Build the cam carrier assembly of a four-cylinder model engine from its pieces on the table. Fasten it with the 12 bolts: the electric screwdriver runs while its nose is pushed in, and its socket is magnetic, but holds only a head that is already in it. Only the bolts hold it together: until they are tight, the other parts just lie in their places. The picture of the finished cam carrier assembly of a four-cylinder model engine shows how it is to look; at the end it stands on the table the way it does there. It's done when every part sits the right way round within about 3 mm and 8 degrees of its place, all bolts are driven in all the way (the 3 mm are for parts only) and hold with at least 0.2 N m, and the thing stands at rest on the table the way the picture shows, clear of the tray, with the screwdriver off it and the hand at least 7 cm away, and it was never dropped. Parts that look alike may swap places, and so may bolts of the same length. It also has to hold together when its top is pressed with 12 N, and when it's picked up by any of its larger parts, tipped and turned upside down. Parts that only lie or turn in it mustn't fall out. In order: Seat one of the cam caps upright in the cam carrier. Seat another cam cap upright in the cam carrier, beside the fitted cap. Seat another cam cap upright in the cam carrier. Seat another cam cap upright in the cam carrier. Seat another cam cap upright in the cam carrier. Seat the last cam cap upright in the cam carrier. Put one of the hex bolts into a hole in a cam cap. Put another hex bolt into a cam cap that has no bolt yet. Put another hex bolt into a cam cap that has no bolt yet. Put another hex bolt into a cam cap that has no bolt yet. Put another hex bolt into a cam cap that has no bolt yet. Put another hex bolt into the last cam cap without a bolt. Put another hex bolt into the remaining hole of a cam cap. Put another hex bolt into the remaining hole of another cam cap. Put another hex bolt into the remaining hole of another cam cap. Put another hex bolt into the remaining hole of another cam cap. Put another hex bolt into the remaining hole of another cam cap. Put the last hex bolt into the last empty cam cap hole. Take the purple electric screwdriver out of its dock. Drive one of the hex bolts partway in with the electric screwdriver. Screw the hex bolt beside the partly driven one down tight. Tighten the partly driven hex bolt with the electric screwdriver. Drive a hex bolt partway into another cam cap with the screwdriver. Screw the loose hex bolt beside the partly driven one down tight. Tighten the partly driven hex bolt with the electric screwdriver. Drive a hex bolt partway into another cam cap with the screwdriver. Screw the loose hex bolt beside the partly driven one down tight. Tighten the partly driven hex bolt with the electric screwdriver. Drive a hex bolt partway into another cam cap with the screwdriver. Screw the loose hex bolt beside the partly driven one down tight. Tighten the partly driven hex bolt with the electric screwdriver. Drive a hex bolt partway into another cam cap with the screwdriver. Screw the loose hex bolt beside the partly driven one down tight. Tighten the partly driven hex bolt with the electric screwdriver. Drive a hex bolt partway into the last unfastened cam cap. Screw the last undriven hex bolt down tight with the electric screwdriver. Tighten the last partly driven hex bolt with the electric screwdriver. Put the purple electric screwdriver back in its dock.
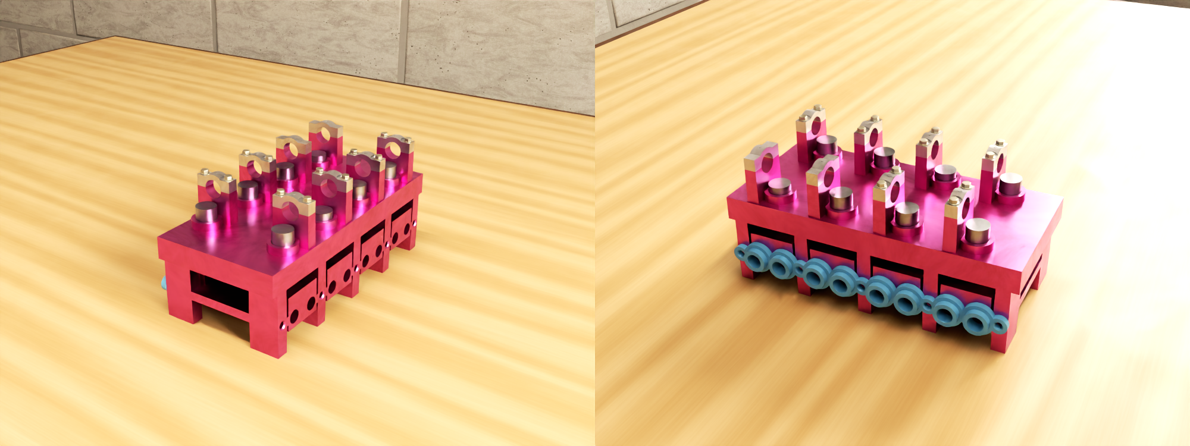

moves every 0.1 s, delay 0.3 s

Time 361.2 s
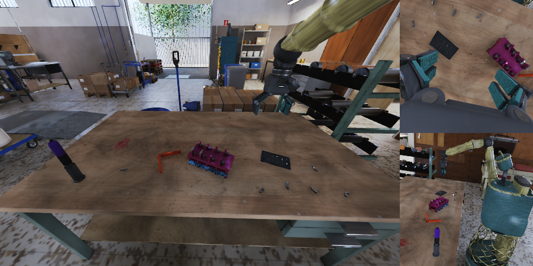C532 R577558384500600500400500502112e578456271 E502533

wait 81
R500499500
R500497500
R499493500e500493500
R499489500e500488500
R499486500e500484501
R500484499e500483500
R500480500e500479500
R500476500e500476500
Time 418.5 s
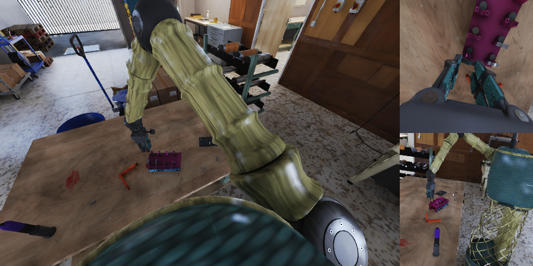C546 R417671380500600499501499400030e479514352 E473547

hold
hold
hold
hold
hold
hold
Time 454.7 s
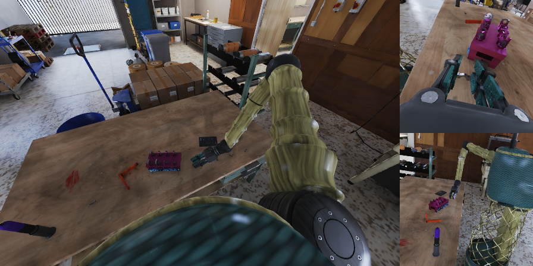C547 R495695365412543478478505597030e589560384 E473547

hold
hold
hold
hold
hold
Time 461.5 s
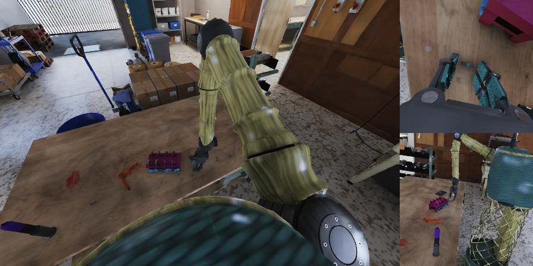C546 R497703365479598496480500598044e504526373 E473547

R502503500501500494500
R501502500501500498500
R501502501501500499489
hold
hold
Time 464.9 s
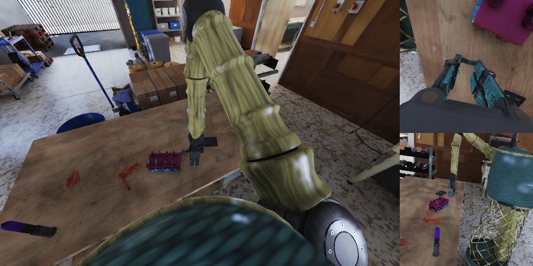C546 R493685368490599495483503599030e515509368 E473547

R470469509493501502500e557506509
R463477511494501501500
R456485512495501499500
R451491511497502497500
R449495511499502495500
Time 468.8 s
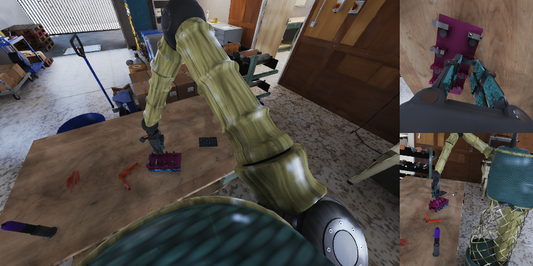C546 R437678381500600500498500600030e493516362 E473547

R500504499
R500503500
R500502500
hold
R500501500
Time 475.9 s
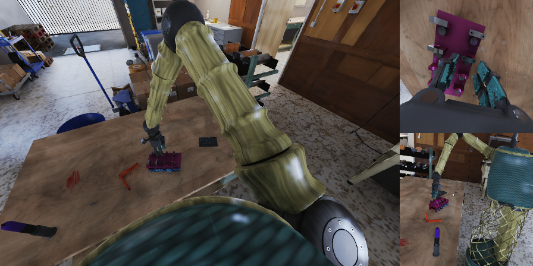C546 R439678381500600500498500600044e495515363 E473547

R535475502500494500500
R544484504500494500500
R550492504500493500500e538486505
R553498504499493500500e536490505
R553499503499493499500
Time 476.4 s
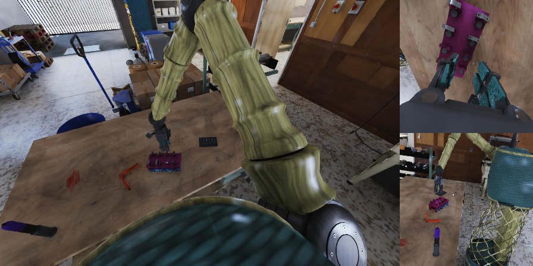C546 R454665382500600500488500599044e511503363 E473547

R553501502500494499500
R552501503500494500500
R553501503500494499500e537495503
R555501504500493499500e536495501
R555500504500493499500
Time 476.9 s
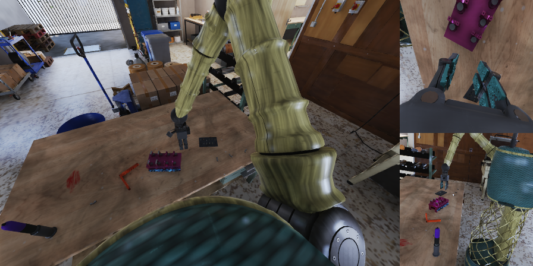C546 R482665383499600500476500597044e531499365 E473547

R554499503500493500500
R555499504500494500500e544496498
R555499503500494499500
R554500503500493499500
R552502502500493499500e545502495
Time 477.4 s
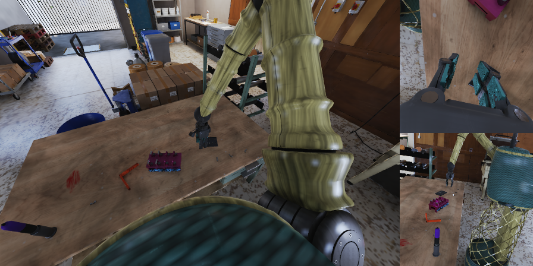C546 R512665385499600500464500593044e553496365 E473547

R548508502500493499500
R543515502500494499500
R536526502500494499500e511516510
R531536502500493499500
R526544501500493499500
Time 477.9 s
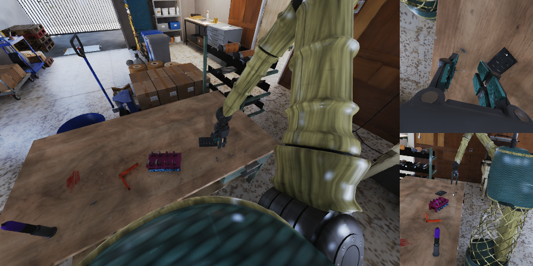C546 R538668387499600499452500588044e576499364 E473547

R522547500501494500500e465531526
R518543499501494500500e452529525
R514536500500495500500e440527521
R510527499500496499500e461523515
R506517501e506518507
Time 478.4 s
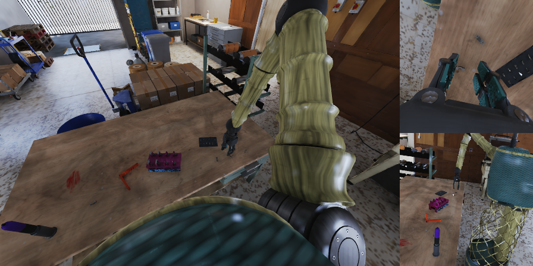C547 R552692387500600500442500581044e567515375 E473547

R505512500501498500500e525514504
Re519508501
Re510501499
Re504500499
Re502500500
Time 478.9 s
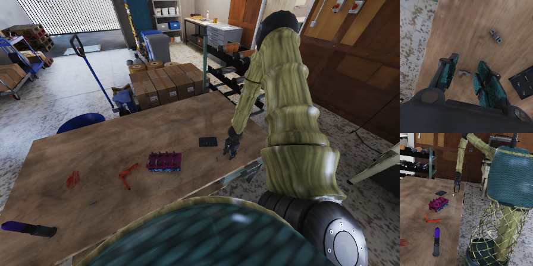C546 R556701387500600500438500579044e564523380 E473547

Re501500500
Re501500500
Re501500500
Re500500500
Re500500500
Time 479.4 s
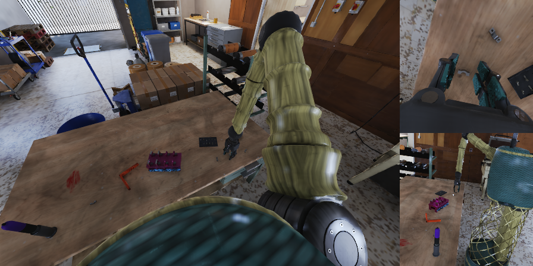C546 R556700387500600500439500579044e565523379 E473547

Re500500500
Re500500500
Re500500500
Re500500500
Re500500500
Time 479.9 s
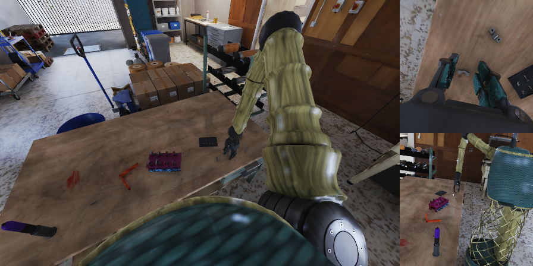C546 R556700387500600500439500579044e565523379 E473547

Re500500500
R500500500e500500500
Re500500500
Re500500500
Re500500500
Re500500500
Re500500500
Re500500500
Re500500500
Re500500500
Re500500500
Re500500500
Re500500500
Re500500500
Re500500500
Re500500500
Re500500500
Re500500500
Re500500500
Re500500500
Re500500500
Re500500500
Re500500500
Re500500500
Re500500500
Re500500500
Re500500500
Re500500500
Re500500500
Re500500500
Re500500500
Re500500500
Re500500500
Re500500500
Re500500500
Re500500500
R500500500e502501500
R500502500e504503501
R500504500e508505501
R500506500500501500500e512507501
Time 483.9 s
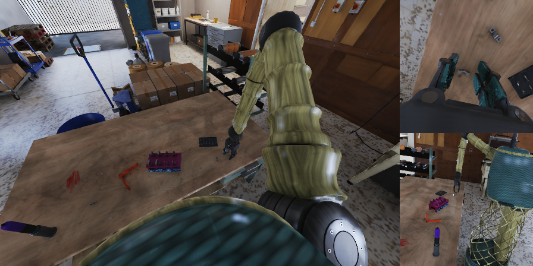C546 R556700387500600500439500579044e566523379 E473547

R500508500
R500509500
R500508499
R500506499
R500503500
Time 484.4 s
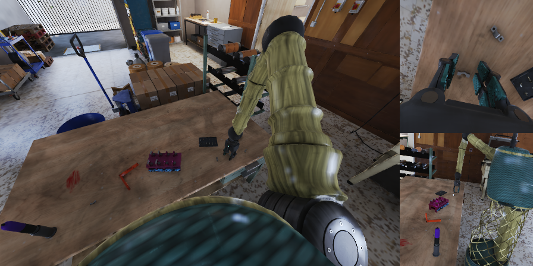C546 R556703388500600500439500579044e570527380 E473547

R500502500
hold
hold
R499499500500500500489
hold
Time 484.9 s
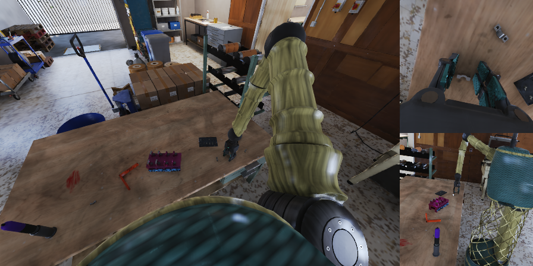C546 R556706387500600500439500579044e573529381 E473547

hold
R500500500500500500493
hold
hold
hold
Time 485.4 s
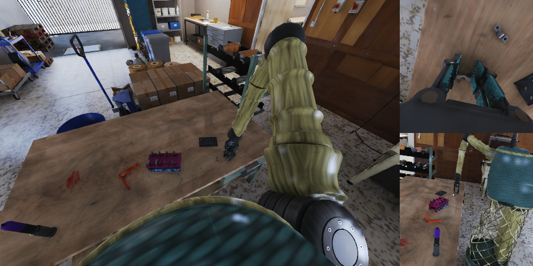C546 R556706387500600500439500579030e573529381 E473547

hold
hold
hold
hold
hold
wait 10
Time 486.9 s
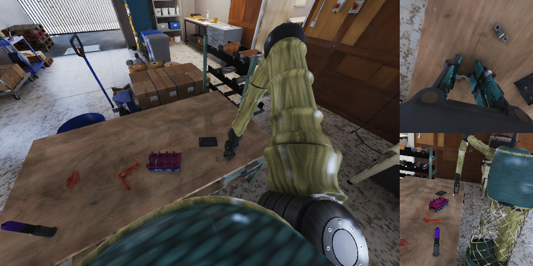C546 R556706388500600500439500579030e572529381 E473547

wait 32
R498497499
R496494499499501501500
R496493499498501502500
R495492499498501502500
R493491500499501502500
R494491499499501501500
R497492499498502502500
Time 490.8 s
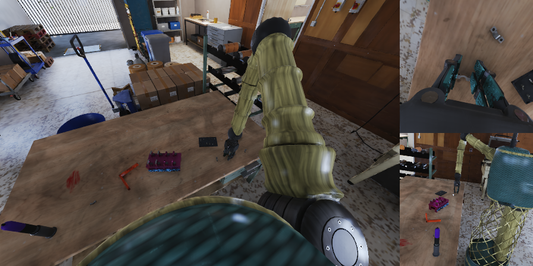C546 R555703387497600498440500580030e551526381 E473547

R496493499498501502500
R491489499497502504500
R482476499495504508500
R474464498492507512500
R469458496490508515500e478476484
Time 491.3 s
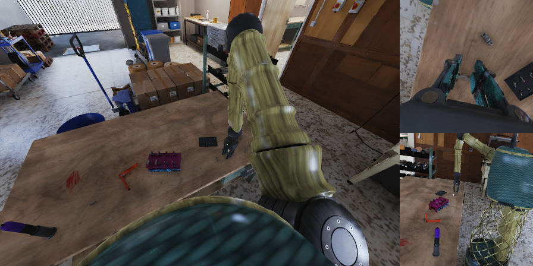C547 R552699387492600495443500582030e535523379 E473547

R467456495490508517500
R468457496490508517500
R468462497491508518500e516479492
R469474498491508519500
R469488498492509519500
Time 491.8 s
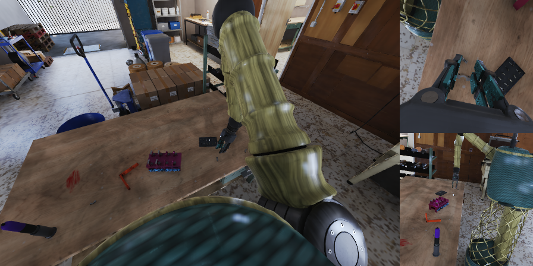C546 R536677386465592482455500589030e527509371 E473547

R471505498493509519500
R473520498494509519500e544536523
R473533498494509519500
R473540498495509519500
R474543497496509519500e545569524
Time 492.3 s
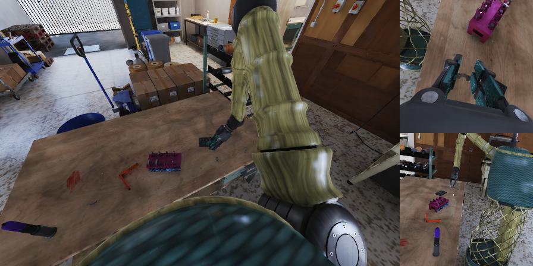C546 R520674384435573478469500595030e543514376 E473547

R477541495497509519500
R480536495498508516500e531564514
R484528497498507512500
R488520498499505508500
R492513498500503505500
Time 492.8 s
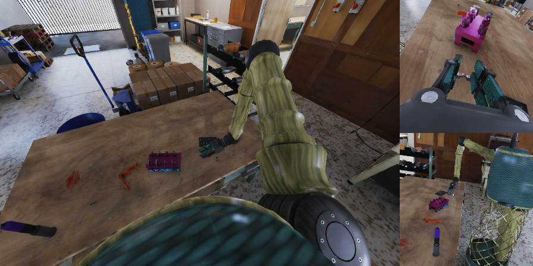C547 R506695382412545484482501598030e563548387 E473547

hold
hold
hold
hold
hold
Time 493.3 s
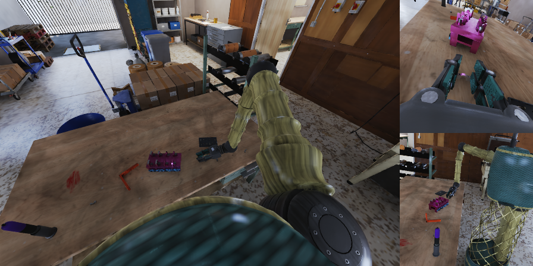C546 R503701382408538488487500599030e567559389 E473547

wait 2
R499502500500500501500
R499504500
R499504499
R499502499
R499501500
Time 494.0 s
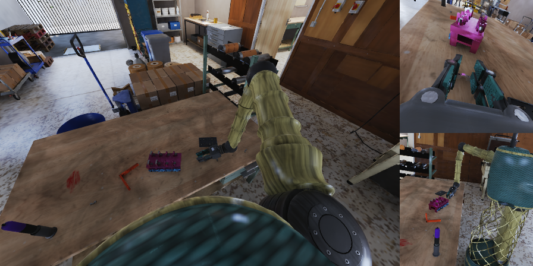C546 R503702382408537488487500599030e567561389 E473547

hold
R500501500
R500502499
hold
hold
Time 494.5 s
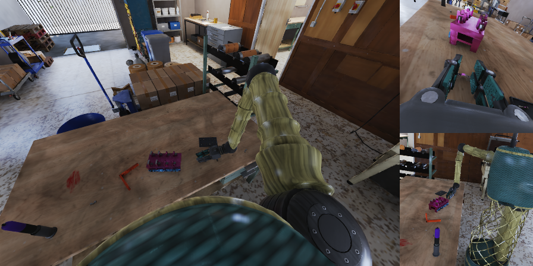C546 R503703382408537488487500599030e567562389 E473547

hold
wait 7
R500500500500500500514
hold
hold
R499499500
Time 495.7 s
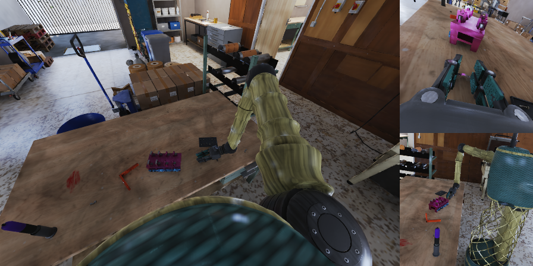C546 R503703382408537488487500599042e567562389 E473547

hold
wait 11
R500499499500500498500
R500499499501500494500
R499498499502500488500
R499496500502500483500
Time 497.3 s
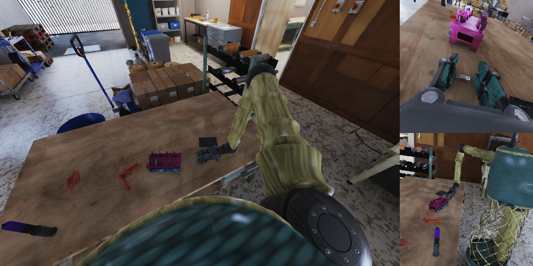C546 R503703382408537488487500599044e567562389 E473547

R500496500503500476500e461455495
R500497500504500469500
R500498500505499465500
R502500500505499464500e433456483
R503502500505500464500e440465482
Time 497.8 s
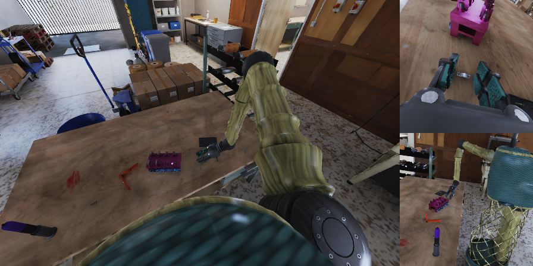C546 R503702382423564490487500599044e551543387 E473547

R504503501505500465500e447476483
R504505501504500468500e446487483
R503506500503500474500
R502506499502500481500
R500504500502500489500
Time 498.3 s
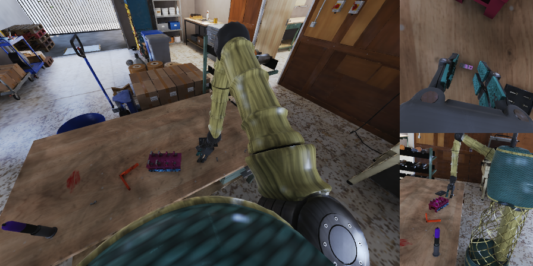C546 R505704383481598498487500599044e521527379 E473547

R501504500501500494500
R501503500
R500502500500500499489
hold
hold
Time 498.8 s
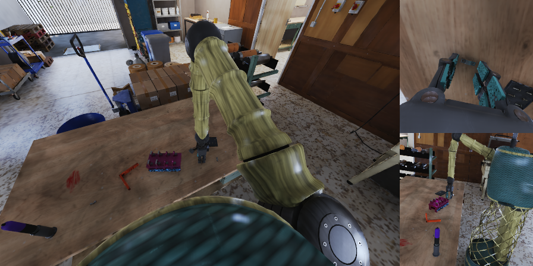C546 R506706382500600500487500599044e506528374 E473547

hold
R500500500500500500494
hold
R500500500
hold
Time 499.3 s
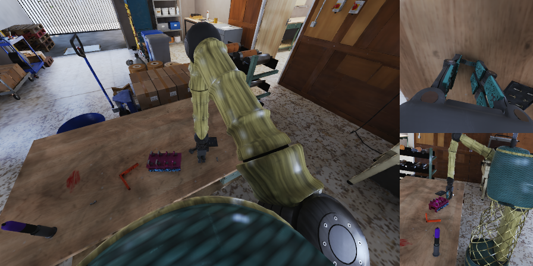C546 R506706382500600500487500599030e506528374 E473547

hold
hold
hold
hold
hold
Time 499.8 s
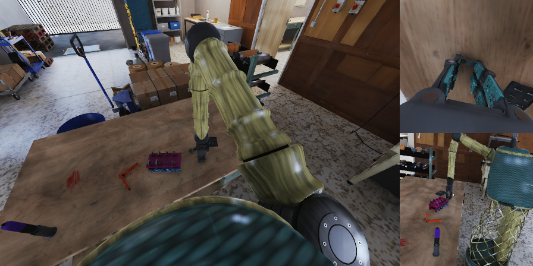C546 R506706382500600500487500599030e506528374 E473547

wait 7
R500497500
R499493499
R497486498
R494478497
R491468497500501500500e523470495
R489460496
R484454494500501500500
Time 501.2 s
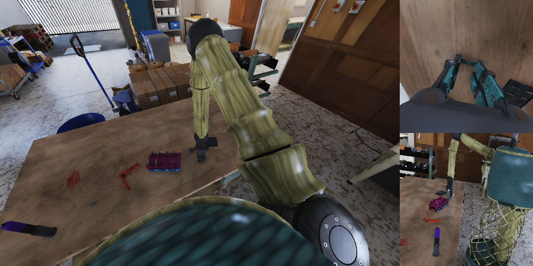C546 R505702382500600500487500599030e510522373 E473547

R481451494500502500500
R477452493
R473457492499502500500
R468467490499502500500
R461476487499502500500
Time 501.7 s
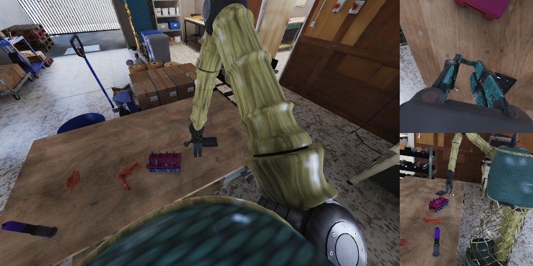C546 R497679380500600501490499599030e525503367 E473547

R454487484500502500500e474494489
R449494483500502500500
R449500482500502500500e461504491
R452504483500502501500
R457512485500502501500e460512493
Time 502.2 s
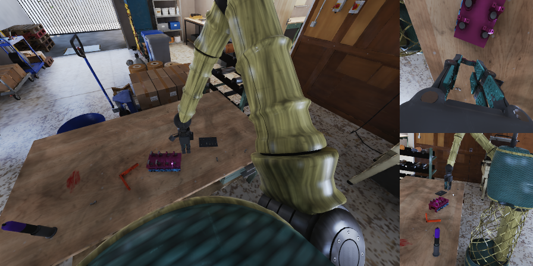C546 R477665373500600500493500600030e519497361 E473547

R463518487500502500500
R473522491
R483523494500501501500
R492518497
R497511498e489508499
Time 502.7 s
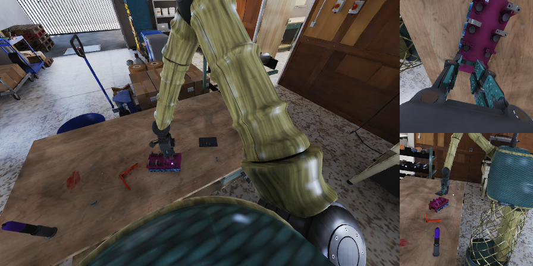C546 R454671365501600500497500600030e499504358 E473547

R499504500
hold
R500500500
hold
hold
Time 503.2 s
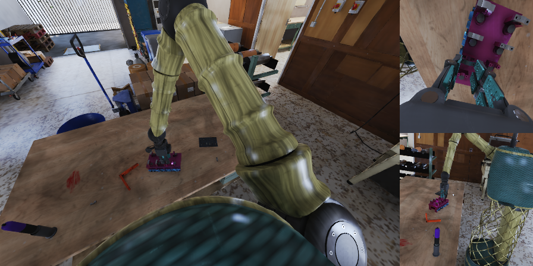C546 R450678364500600500498500600030e494508358 E473547

hold
hold
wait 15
R500502500
R500504500
R499505499
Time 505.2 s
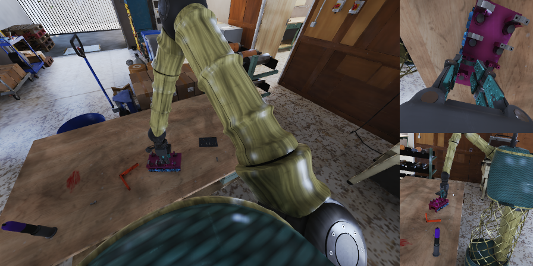C546 R450678364500600500498500600030e494508358 E473547

R499505499
R500505500
R501505501
R501504500e497503500
R500503500
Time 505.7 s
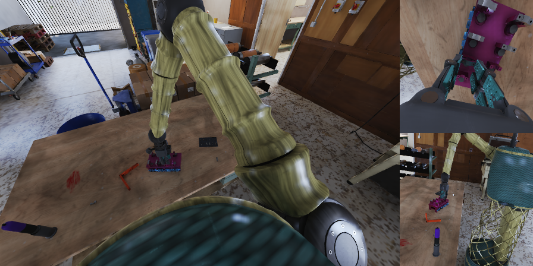C546 R450681364500600500498500600030e492510358 E473547

R500502499
R500501499
R500501499
hold
R500501500
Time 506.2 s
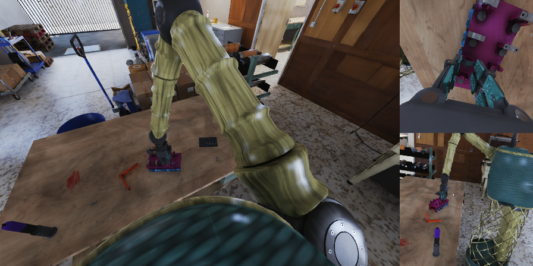C546 R450682364500600500497500600030e491511358 E473547

R500501500
R500502499
hold
R500500500
hold
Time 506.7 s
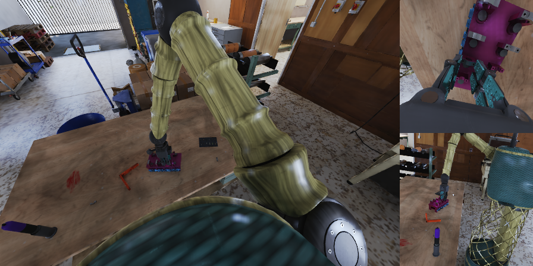C546 R450683364500600500498500600030e490512358 E473547

hold
hold
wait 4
R500500499500500500514
hold
hold
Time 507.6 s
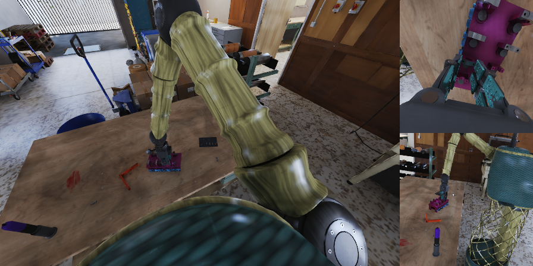C546 R450683364500600500498500600030e490512358 E473547

hold
hold
hold
hold
hold
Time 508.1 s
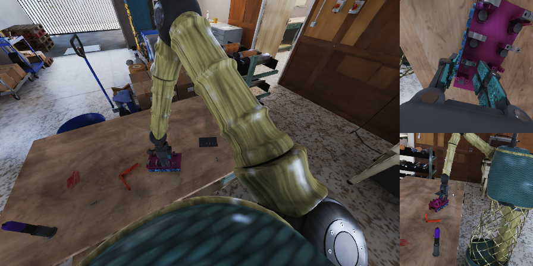C546 R450683364500600500498500600044e490512358 E473547

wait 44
R500499500
R500497500
R500492500
R502485500499500500500
R506479502
R512474504
R519472505
R528475506500499500500e532478499
